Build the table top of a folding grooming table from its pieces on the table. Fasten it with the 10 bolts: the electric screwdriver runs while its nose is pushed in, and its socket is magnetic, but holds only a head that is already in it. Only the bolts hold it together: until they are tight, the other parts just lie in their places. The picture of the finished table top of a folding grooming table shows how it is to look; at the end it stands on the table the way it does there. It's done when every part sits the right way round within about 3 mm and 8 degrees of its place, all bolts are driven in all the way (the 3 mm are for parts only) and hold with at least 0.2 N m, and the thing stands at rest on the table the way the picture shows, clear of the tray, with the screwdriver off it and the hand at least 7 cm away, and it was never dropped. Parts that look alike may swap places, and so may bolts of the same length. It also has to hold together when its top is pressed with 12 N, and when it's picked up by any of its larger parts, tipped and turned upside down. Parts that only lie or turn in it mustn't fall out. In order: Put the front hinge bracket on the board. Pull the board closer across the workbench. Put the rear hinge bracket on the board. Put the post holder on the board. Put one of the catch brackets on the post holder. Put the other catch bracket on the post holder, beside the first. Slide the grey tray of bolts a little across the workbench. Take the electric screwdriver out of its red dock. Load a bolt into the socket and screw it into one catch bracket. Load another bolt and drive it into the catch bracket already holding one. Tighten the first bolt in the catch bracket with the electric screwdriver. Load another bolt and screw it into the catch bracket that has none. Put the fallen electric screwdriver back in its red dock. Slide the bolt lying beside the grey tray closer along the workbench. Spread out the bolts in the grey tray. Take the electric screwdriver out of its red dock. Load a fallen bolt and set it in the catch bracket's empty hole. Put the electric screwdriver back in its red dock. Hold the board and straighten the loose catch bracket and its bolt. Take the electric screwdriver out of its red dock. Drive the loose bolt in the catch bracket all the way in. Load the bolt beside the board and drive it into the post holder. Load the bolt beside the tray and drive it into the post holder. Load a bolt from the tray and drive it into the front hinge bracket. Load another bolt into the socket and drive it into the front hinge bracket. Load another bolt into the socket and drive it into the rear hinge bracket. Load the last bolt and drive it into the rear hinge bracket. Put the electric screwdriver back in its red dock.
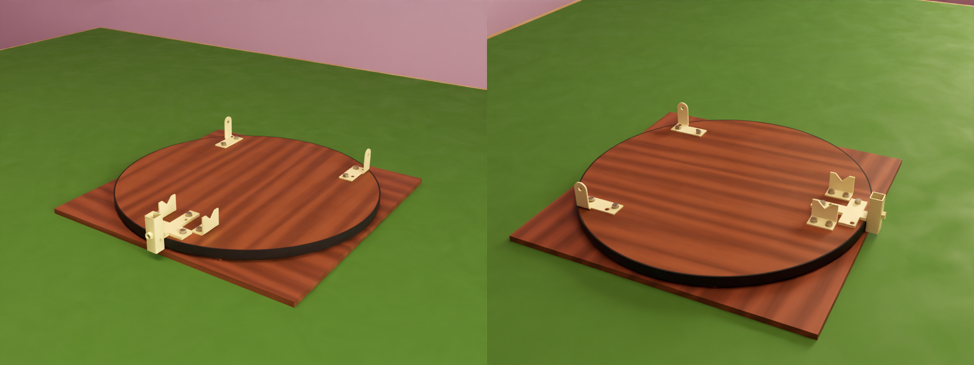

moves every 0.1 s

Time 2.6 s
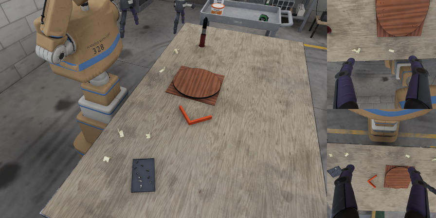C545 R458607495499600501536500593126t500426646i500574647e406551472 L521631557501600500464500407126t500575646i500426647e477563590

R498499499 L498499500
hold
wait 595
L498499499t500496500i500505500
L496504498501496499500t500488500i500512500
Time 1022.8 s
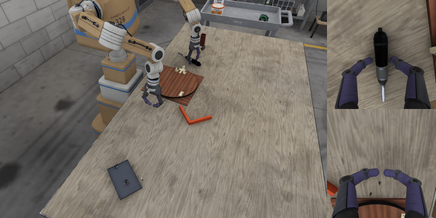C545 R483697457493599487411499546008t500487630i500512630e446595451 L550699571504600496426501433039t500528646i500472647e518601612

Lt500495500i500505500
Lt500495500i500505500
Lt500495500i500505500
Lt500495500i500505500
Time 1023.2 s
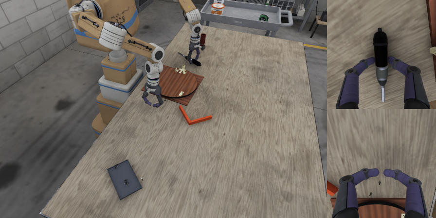C545 R483697457493599487411499546008t500487630i500512630e446595451 L550699571504600496426501433029t500523646i500477647e518601612

Lt500495500i500505500
Lt500494498i500509497
Lt500485494i500523491
Lt500477489i500534482
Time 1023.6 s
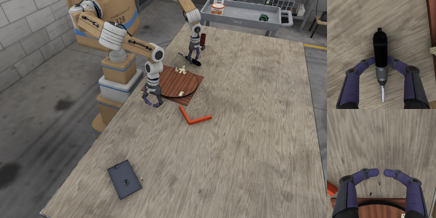C545 R483697457493599487411499546008t500487630i500512630e446595451 L550699571504600496426501433024t500520646i500479646e518601612

Lt500476489i500534482
Lt500475489i500535482
hold
hold
Lt500476489
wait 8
Li500534483
L498497502
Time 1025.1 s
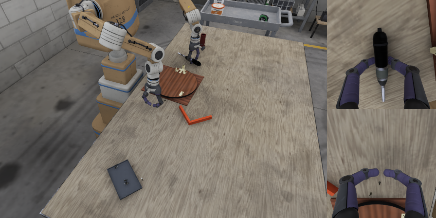C545 R483697457493599487411499546008t500487630i500512630e446595451 L550699571504600496426501433022t500520646i500480646e518601612

L498492502
L498486502
L499483501
L499483501
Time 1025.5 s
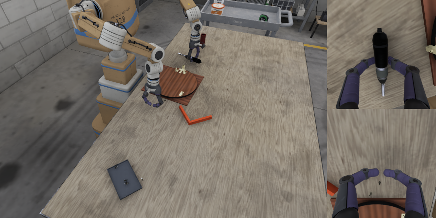C545 R483697457493599487411499546008t500487630i500512630e446595451 L550695571505600496426501433022t500520646i500480646e518598613

L498490502
hold
hold
hold
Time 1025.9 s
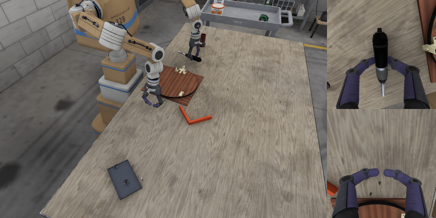C545 R483697457493599487411499546008t500487630i500512630e446595451 L550693571504600496426501433022t500520646i500480646e519596614

hold
hold
hold
hold
hold
hold
hold
hold
hold
hold
hold
hold
hold
hold
hold
hold
hold
hold
hold
hold
hold
hold
hold
hold
hold
hold
hold
hold
hold
hold
hold
hold
hold
hold
Lt500475488
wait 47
L499500501
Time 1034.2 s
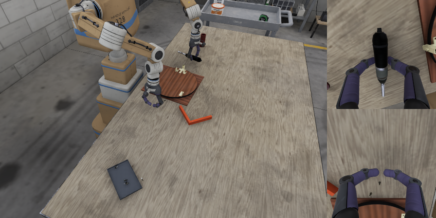C545 R483697457493599487411499546008t500487630i500512630e446595451 L550693571504600496426501433022t500519645i500480646e519596614

L499504501
L499506501
L498507501
L498507501
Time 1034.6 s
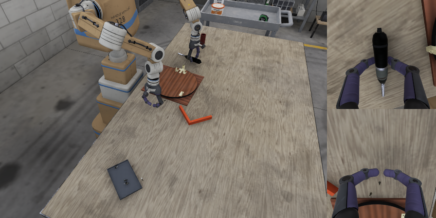C545 R483697457493599487411499546008t500487630i500512630e446595451 L550696571504600496426501433022t500519645i500480646e518599613

L499507501
L499504501
L498501502t500478490i500531486
L498499502t500490496i500515495
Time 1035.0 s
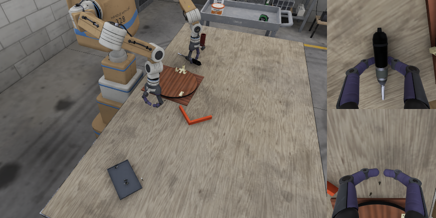C545 R483697457493599487411499546008t500487630i500512630e446595451 L550699571504600496426501433023t500519645i500480646e518601612

Lt500501500i500500501
Lt500503500i500498500
Lt500504500i500496499
Lt500503500i500497499
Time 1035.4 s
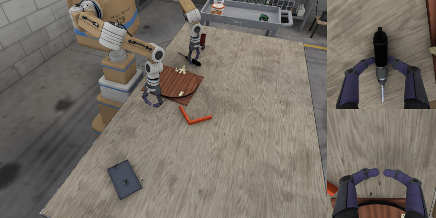C545 R483697457493599487411499546008t500487630i500512630e446595451 L550699571504600496426501433030t500523646i500477646e518601612

hold
Lt500502500
hold
hold
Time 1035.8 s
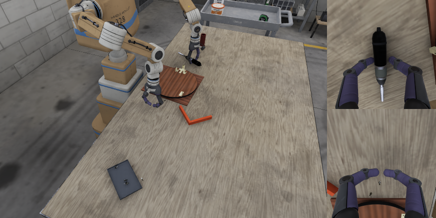C545 R483697457493599487411499546008t500487630i500512630e446595451 L550699571504600496426501433034t500526646i500475646e518601612

hold
L499498501
Lt500499500i500501500
Lt500496500i500504500
L499498502
Lt500496500i500499500
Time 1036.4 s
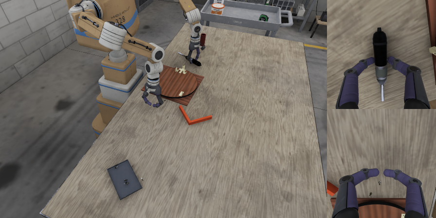C545 R483697457493599487411499546008t500487630i500512630e446595451 L550699571504600496426501433030t500523646i500476646e518601612

Lt500496500
Lt500496500
Lt500499500
Lt500495498i500511497
Lt500486494i500525492
Lt500477489i500535484
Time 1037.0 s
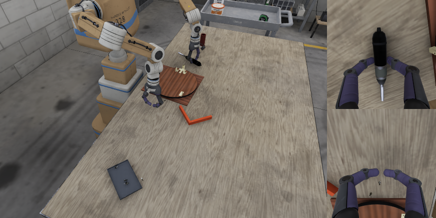C545 R483697457493599487411499546008t500487630i500512630e446595451 L550699571504600496426501433026t500519645i500476646e518601612

hold
Lt500476489i500533484
hold
hold
hold
Li500534484
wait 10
L499494501
L498490501
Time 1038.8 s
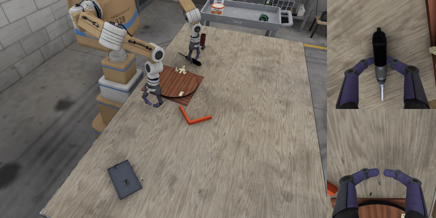C545 R483697457493599487411499546008t500487630i500512630e446595451 L550698571504600496426501433023t500518645i500478646e518600612

L498486501
L499486501t500477490
L499486501
L498486502
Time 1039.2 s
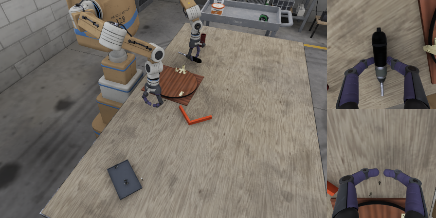C545 R483697457493599487411499546008t500487630i500512630e446595451 L550694571504600496426501433023t500518645i500478646e518597613

L498489502
Lt500477489
hold
hold
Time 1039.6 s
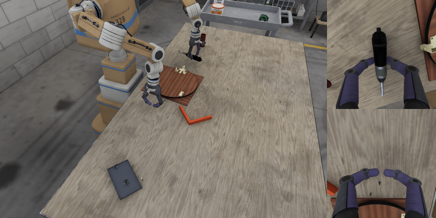C545 R483697457493599487411499546008t500487630i500512630e446595451 L550691571504600496426501433023t500518645i500478646e519595614

hold
hold
hold
hold
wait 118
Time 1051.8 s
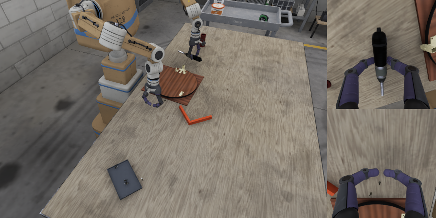C545 R483697457493599487411499546008t500487630i500512630e446595451 L550691571504600496426501433023t500518645i500478646e519595614

Le497496493
Re502501502 Le496491491
Le496490491
L498497502
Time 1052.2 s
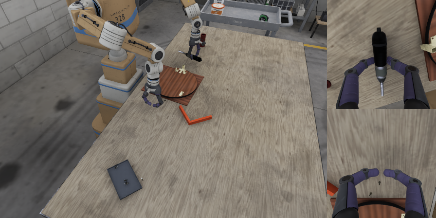C545 R483698457492599487411499546008t500487630i500512630e446595451 L550691571504600496426501433023t500518645i500478646e518592612

L499491503
L497487506
L496480508
L495475509
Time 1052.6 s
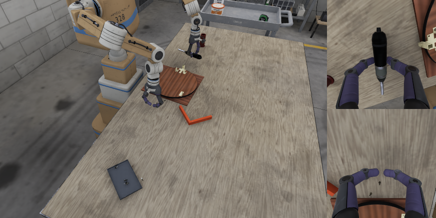C545 R483697457493599487411499546008t500487630i500512630e446595451 L549687572505600496426501433023t500518645i500478646e518587615

L495472511500499501500
L496471511499498502500e498480514
L498473512496497503500
L499478513493495504500
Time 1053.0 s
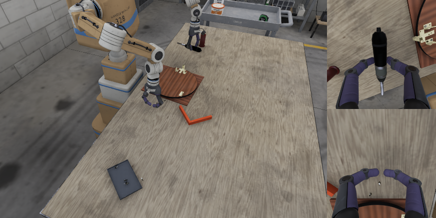C545 R483698457493599487411499546008t500487630i500512630e446596451 L548675577503600493428497431023t500518645i500478646e518578623

L502481512490492506500
L503487513489490508500
L504489512487488509500
L503490511487488510500
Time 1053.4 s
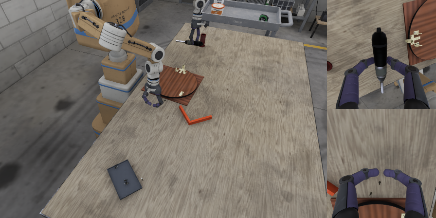C545 R483697457493599487411499546008t500487630i500512630e446596451 L549670581496598478438481424023t500518645i500478646e520578639

L503490511488488510500
L504490510488488511500
L503491509488488512500
L503492510488487513500
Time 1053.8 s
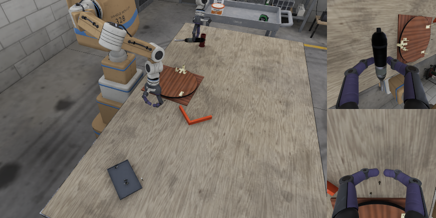C545 R483697457493599487411499546008t500487630i500512630e446596451 L551666585486589457460455420023t500518645i500478646e519583652

L503493510489487513500
L503493510489487514500
L502492509489487515500
L502492509490487515500
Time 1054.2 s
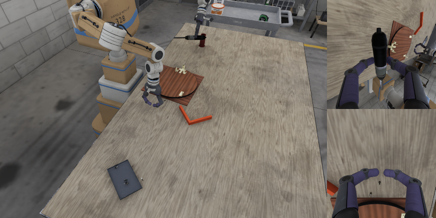C545 R483697457493599487411499546008t500487630i500512630e446596451 L552663589479576439488436424023t500518645i500478646e518590661

L502492509491487515500
L502492509491487515500
L502492508491488516500
L502492507491488517500
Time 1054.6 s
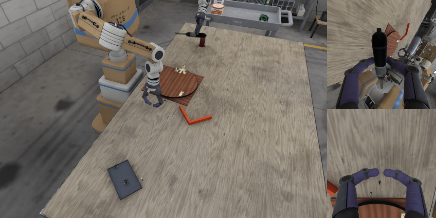C545 R483697457493599487411499546008t500487630i500512630e446596451 L554661592477564426514427433023t500518645i500478646e516596667

L502492507491488517500
L501492508491488517500
L501492508491488518500
L501492507492489518500
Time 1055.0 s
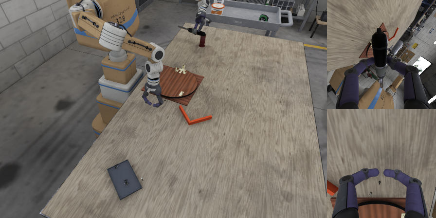C545 R483697457493599487411499546008t500487630i500512630e446596451 L555657595478544413548427451023t500518645i500478646e514604672

L501492507492489519500
L502492507492489518500
L501493507492490518500
L501493507492490519500
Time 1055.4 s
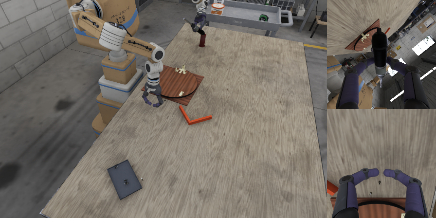C545 R483697457493599487411499546008t500487630i500512630e446596451 L557654598483528405573439469023t500518645i500478646e510611676

L501492506492490520500
L501492506491491520500
L500493506491491519500
L500493506491491520500
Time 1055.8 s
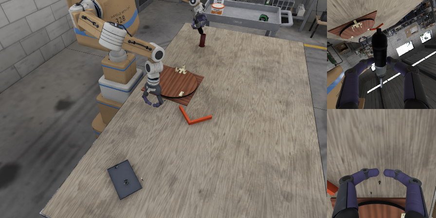C545 R483697457492599487411499546008t500487630i500512630e446596451 L558651601491511401592462487023t500518645i500478646e505620680

L500492506491492520500
L500492505491492519500
L500492505491492519500
L500492505491492520500
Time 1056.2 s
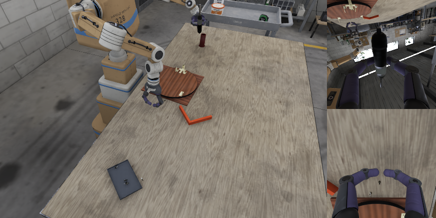C545 R483697457493599487411499546008t500487630i500512630e446596451 L559649604502497400600491503023t500518645i500478646e498628683

L500493505490493520500
L501494506490493520500
L501495505490493520500
L500495505489493520500
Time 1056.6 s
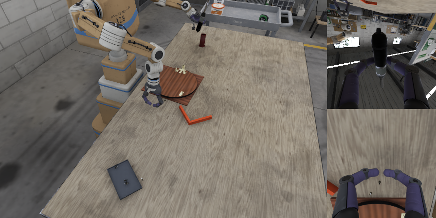C545 R483697457492599487411499546008t500487630i500512630e446596451 L560647607516485402597523513023t500518645i500478646e490638684

L500495505489493520500
L501496505489494520500
L501495505488494519500
L500495505488494519500
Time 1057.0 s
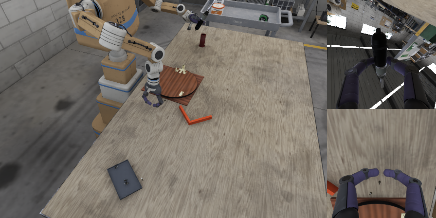C545 R483697457492599487411499546008t500487630i500512630e446596451 L561645609532476408583553515023t500518645i500478646e480647682

L500495506488494519500e480519495
Re503498502 L500495506488494518500
L500495506487495518500
L501494505487495517500
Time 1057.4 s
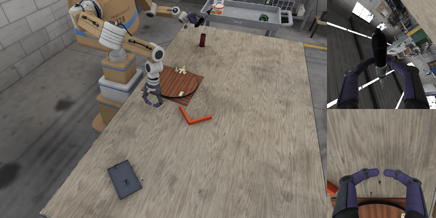C545 R483697457493599487411500546008t500487630i500512630e446595451 L562644612546471416566574511023t500518645i500478646e471655680

L501495504487495518500
L500495505486494518500
L500495505485494517500
L501495505485495517500
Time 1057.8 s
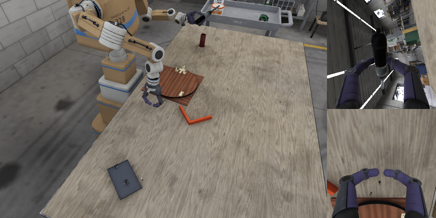C545 R483697457493599487411499546008t500487630i500512630e446595451 L564643615562469428540592495023t500518645i500478646e462662673

L501495505485495516500
L501495506484494516500
L501495506484494516500
L501494505484495515500
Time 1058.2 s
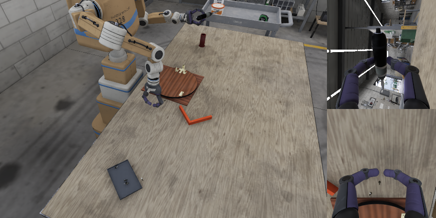C545 R483697457493599487411499546008t500487630i500512630e446595451 L565641618576471442517595475023t500518645i500478646e455667665

L501494504483495514500
L502494505483494514500
L501494505483494514500
L501495504483494513500
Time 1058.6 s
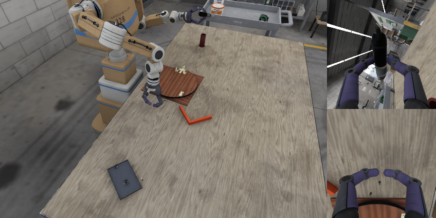C545 R483697457492599487411499546008t500487630i500512630e446595451 L566640621586475456500587451023t500518645i500478646e451670657

L501494505482493513500
L501494506482493512500
L501494506481493511500
L502494505480493511500
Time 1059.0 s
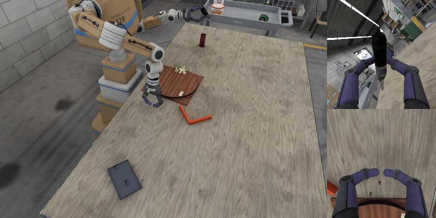C545 R483697457493599487411499546008t500487630i500512630e446595451 L568639624594482471491569428023t500518645i500478646e449672646

L502494505481493511500
L502495506480493510500
L502495506480492510500e505498461
L502494506480491509500
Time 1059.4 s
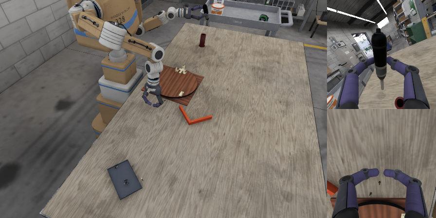C545 R483697457493599487411499546008t500487630i500512630e446595451 L569638626598489484491546412023t500518645i500478646e450672633

L502494506480491508500e508497471
L502494506481492507500e510498486
L502494507481492506500e512498488
L502495506484492505500e512497488
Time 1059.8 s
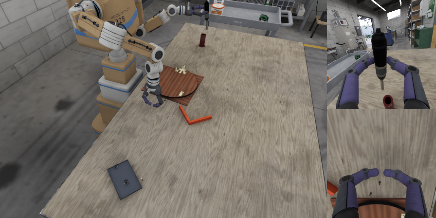C545 R483697457493599487411499546008t500487630i500512630e446595451 L570636629600500500500513401023t500518645i500478646e454671624

L501496504488494504500
L500497503492496503500e508497489
hold
hold
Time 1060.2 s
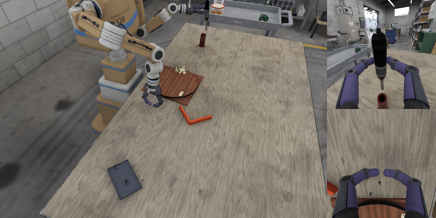C545 R483697457493599487411499546008t500487630i500512630e446595451 L571635631600505506506500400023t500518645i500478646e457670621

hold
hold
hold
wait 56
L499499501499500501500e503500502
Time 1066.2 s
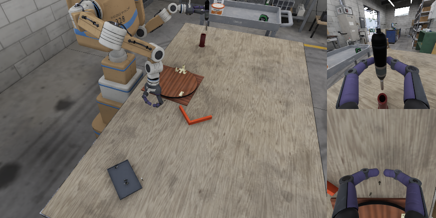C545 R483697457493599487411499546008t500487630i500512630e446595451 L571635631600505506506500400023t500518645i500478646e457670621

L499501501499500502500
L500503502500500504500e507500503
L500504502500500505500
L500504503499500505500e509499498
